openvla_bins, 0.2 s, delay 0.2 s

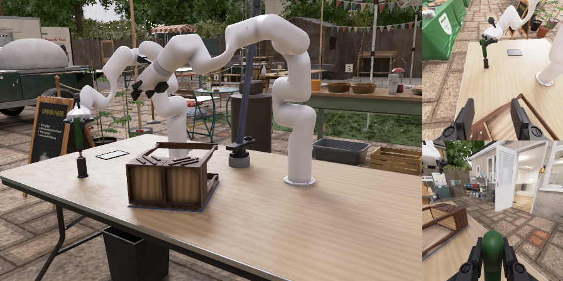R -577 -73 1677, 22 33 -92, -98 7 -21, 29. L -248 -172 1414, -57 49 66, 67 -19 72, 58. Camera 544, -3 -97 -23

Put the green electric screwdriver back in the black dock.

128 136 129 128 128 128 0 128 128 128 128 128 128 165
